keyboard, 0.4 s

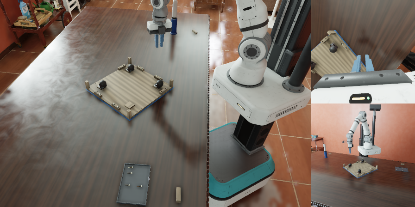R 19 624 1107, -1 100 0, 95 1 30, 13. Base. Camera 776, 0 68 73, 100 0 0

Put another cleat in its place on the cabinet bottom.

> a8 s17 q2 B 2 4 -10.2
